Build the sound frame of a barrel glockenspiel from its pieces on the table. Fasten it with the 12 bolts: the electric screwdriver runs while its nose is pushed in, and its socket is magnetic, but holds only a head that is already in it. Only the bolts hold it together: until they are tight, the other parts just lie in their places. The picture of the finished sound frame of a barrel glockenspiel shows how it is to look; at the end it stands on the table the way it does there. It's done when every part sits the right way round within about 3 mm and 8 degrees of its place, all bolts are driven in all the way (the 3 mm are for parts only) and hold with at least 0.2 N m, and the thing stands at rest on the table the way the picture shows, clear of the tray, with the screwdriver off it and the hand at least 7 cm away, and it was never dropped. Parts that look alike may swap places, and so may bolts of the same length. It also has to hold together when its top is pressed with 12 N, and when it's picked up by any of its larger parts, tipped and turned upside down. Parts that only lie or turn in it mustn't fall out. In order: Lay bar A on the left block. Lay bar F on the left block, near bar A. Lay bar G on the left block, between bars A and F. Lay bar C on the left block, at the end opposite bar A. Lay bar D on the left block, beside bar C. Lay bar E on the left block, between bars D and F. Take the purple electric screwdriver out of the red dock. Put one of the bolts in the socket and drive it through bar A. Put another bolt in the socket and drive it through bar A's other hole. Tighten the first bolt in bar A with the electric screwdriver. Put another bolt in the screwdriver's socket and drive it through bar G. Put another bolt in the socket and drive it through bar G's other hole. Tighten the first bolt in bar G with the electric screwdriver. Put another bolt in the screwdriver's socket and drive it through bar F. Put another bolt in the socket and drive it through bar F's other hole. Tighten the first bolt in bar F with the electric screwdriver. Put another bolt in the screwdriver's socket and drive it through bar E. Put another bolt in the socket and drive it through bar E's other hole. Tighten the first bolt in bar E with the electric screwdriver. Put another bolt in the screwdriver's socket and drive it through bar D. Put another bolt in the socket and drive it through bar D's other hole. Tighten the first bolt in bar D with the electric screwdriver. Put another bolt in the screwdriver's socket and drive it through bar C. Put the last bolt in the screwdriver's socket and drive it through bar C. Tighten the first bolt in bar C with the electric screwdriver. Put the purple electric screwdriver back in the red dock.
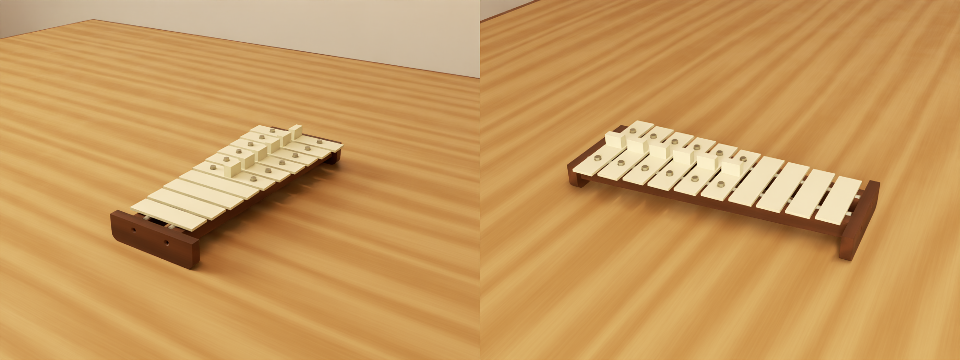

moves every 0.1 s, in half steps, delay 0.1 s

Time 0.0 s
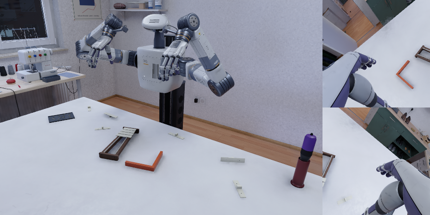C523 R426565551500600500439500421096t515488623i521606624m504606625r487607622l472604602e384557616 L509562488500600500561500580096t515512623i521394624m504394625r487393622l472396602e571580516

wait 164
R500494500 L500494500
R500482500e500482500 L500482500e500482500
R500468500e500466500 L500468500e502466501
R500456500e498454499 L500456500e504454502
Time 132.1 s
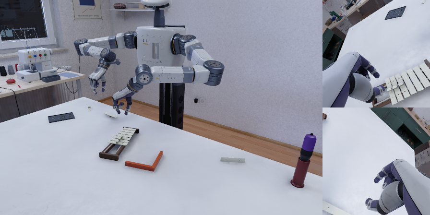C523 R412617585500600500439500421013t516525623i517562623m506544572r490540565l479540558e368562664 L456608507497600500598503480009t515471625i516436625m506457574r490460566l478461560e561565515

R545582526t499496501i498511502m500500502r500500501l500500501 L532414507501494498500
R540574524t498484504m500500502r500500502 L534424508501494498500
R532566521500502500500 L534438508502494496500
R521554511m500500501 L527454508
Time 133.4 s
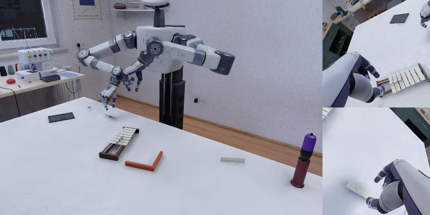C523 R423641591500600500439500421023t515520625i515573625m506543574r490540566l478539560e372577660 L468585510500600500599500487009t515471625i516436625m506457574r490460566l478461560e570556516

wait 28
R500502500
R497510501
R497520503
R498530504500502500500
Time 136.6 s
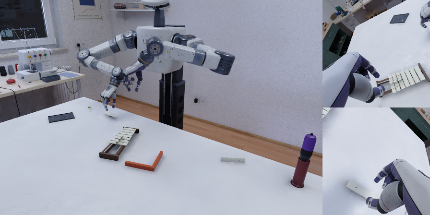C523 R422643591500600500439500421023t515520625i515573625m506543574r490540566l478539560e372578661 L468585510500600500599500487009t515471625i516436625m506457574r490460566l478461560e570556516

R499536502
R500534500
R499532502
R502526501
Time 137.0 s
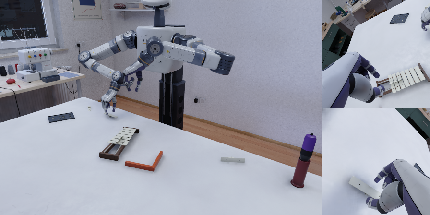C523 R422650591500600500438500422023t515520625i515573625m506543574r490540566l478539560e374581661 L468585510500600500599500487009t515471625i516436625m506457574r490460566l478461560e570556516

R500520500
R500512500e501500494
R500508500
hold
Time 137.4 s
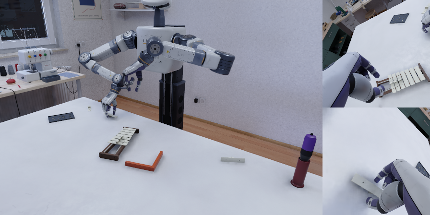C523 R422654591500600500438500422023t515520625i515573625m506543574r490540566l478539560e374582661 L468585510500600500599500487009t515471625i516436625m506457574r490460566l478461560e570556516

R500502500
R500502500t500505500i500497500
Rt500507500i500495500
hold
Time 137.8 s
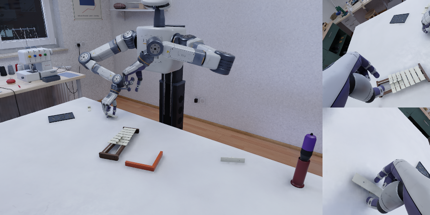C523 R422654591500600500438500422019t515524625i515571625m506543574r490540566l478539560e374582661 L468585510500600500599500487009t515471625i516436625m506457574r490460566l478461560e570556516

Rt500506500i500495500
Rt500505500i500495500
Rt500505500i500495500
Rt500505500i500495500
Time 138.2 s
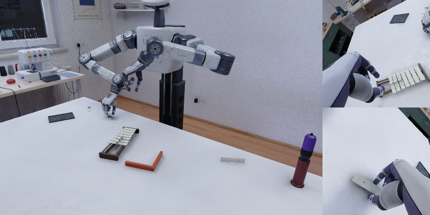C523 R422654591500600500438500422010t515530625i515566626m506543574r490540566l478539560e374582661 L468585510500600500599500487009t515471625i516436625m506457574r490460566l478461560e570556516

Rt500500499i500495500
Ri500494500
Rt500505499i500496499l501500499
Rt501511498i501493498m500500498r500501498l501501498
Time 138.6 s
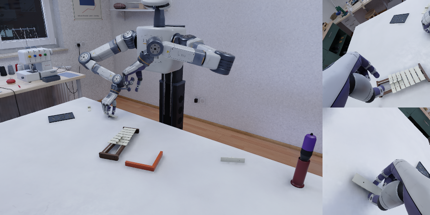C523 R422654591500600500438500422009t515529624i515562626m506543574r490540566l478539560e374582661 L468585510500600500599500487009t515471625i516436625m506457574r490460566l478461560e570556516

Rt502516496i502491496m500500497r500500497l501501497
Rt501513496
Rt501512496i502489496m500500497r500500497l501500497
Rt500511497m500500497r500500497
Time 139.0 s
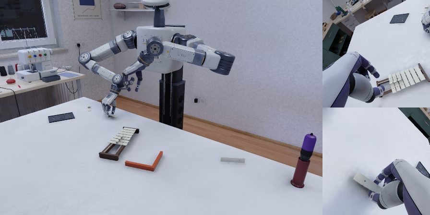C523 R422654591500600500438500422004t515534624i516562625m506544571r490540563l479540557e374582661 L468585510500600500599500487009t515471625i516436625m506457574r490460566l478461560e570556516

Rm500500497l500500498
Rt501511497m500500497r500500497l500500498
Rm500500497l500500498
Rm500500497r500501497l500501498
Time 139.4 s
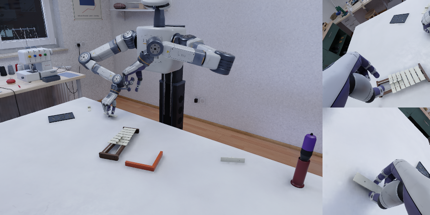C523 R422654591500600500438500422004t515534624i516562625m506544567r490540560l479540554e374582661 L468585510500600500599500487009t515471625i516436625m506457574r490460566l478461560e570556516

Rm500500497l500501498
Rm500500497r500501498l500501498
Rr500501498
Rm500501498l500501499
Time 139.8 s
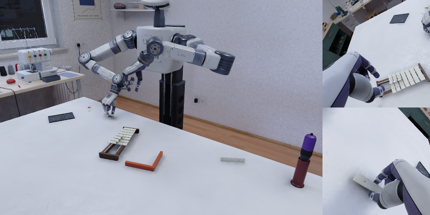C523 R422654591500600500438500422004t515534624i516562625m506544563r490541557l478541551e374582661 L468585510500600500599500487009t515471625i516436625m506457574r490460566l478461560e570556516

Rr500501499
Rt502511497r499502499
hold
hold
hold
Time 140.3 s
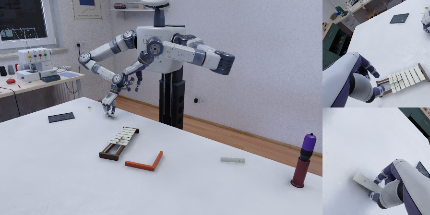C523 R422654591500600500438500422005t516534624i516562625m506545563r490543556l478542551e374582661 L468585510500600500599500487009t515471625i516436625m506457574r490460566l478461560e570556516

hold
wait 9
R500490500 L489500500
R500472500 L475500498
R499452497500504496500 L452504499e458498486
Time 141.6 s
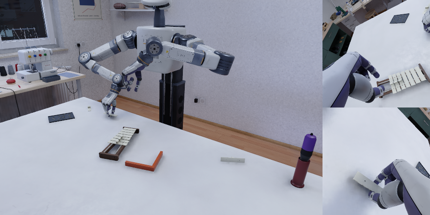C523 R422651591500600500438500422005t516534624i516562625m506545563r490543556l478542551e374581661 L465585510500600500599500487009t515471625i516436625m506457574r490460566l478461560e567556515

R498434495501508487500 L433508503
R500424489503510479500e484456506 L432508510505498504500
R502420486501512472500 L446508518511496509500
R504424480501514468500 L467508520519496517500t500501500i499499500
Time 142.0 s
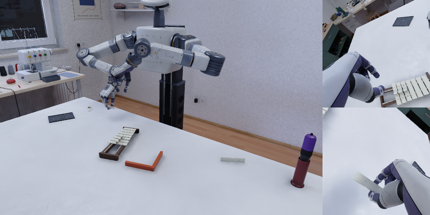C523 R423636589514599500433509426005t516534624i516562625m506545563r489543556l478542551e371573663 L452587512497600504599503488009t515471625i516436625m506457574r490460566l478461560e557557513

R505430478501516468500 L488508519523496521500
R506434476499516467500 L497506516527494523500
R507442475499516467500e492470508 L500506515527494523500
R508446473497516468500 L502504516527494523500
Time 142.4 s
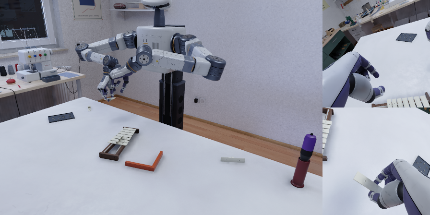C523 R425622584537593497429526435005t516534624i516562625m506545563r489543556l478542551e369567665 L449588516481596522598521494011t515471625i515435625m506457574r490460566l478461560e561563515

R510450472497516468500 L505506519527494523500
R510452472497516468500 L508506521526494525500t500501500i500499500
R510456472494514469500 L508506521526494525500
R511460474492514468500 L508508521526494525500
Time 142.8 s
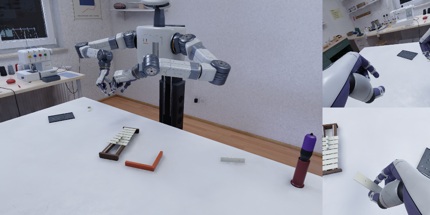C523 R428611578557581489430541442005t516534624i516562625m506545563r489543556l478542551e368564665 L450589521463585539592538504012t515472625i515435625m506457574r490460566l478461560e569569519

R509464474492516468500 L507508523526494525500
R509466474492516468500 L509506524526494525500i500499500
R511470474489516469500 L510506526526496525500
R511472474489516469500 L512508527526496525500t500501500
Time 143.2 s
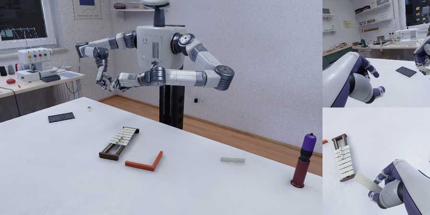C523 R431603571572565476435554447005t516534624i516562625m506545563r489543556l478542551e368565667 L451589527448568552584552517012t515472625i515434625m506457574r490460566l478461560e575578525

R510476476489516469500e500504509 L512510527526494526500
R510476476487516470500 L509510528526494526500i500499500
R510478476487516470500 L509508530524494526500
R512480477485516469500 L508506532524494526500e504582565
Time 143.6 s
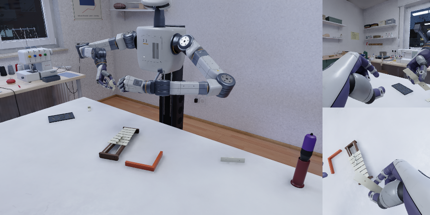C523 R434597566581545462442563449004t516534624i516562625m506545563r489543556l478542551e369567669 L453590533434546559571563531013t515473625i515433625m506457574r490460566l478461560e579591534

R511484479484516471500 L505508533524496526500
R511486479484516471500 L503510532525496528500e483594589
R509488480484516471500 L501508533525494528500e474594598
R507490484483514475500 L499508532522494525500e469584600
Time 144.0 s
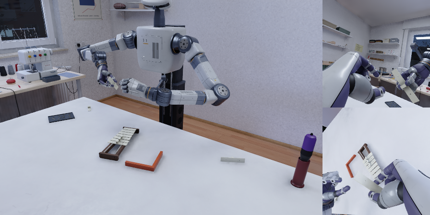C523 R436593560583521449450569448004t516534624i516562625m506545563r489543556l478542551e370572671 L454591540425520562556569545013t515473625i515433625m506457574r490460566l478461560e576610552

R507492488485512478500 L495504531516496522500e464568591
R506496492488512482500 L492504527515496520500
R504498495489510486500 L489504521513496515500
R503498497491506490500 L486502518509498510500
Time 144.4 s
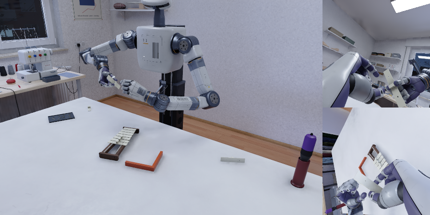C523 R437591558580505441455571445004t516534624i516562625m506545563r489543556l478542551e373577674 L452591546421502561544571555013t515473625i515433625m506457574r490460566l478461560e569621568

R503500499494504493500 L486502516
R501500498 L491502511
R500500500499502497500 L495500507
R500498500
